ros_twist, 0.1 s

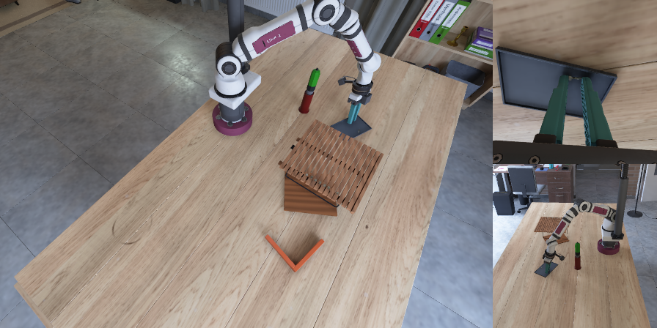R 423 290 17, 21 -7 -97, 29 96 0, 16. Camera 410 -489 725, -28 41 -87, 82 57 0

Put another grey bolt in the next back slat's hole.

twist: {linear: {x: 0.011, y: -0.005, z: 0.020}, angular: {x: 0.02, y: -0.02, z: -0.08}}
gripper: {position: 0.012}
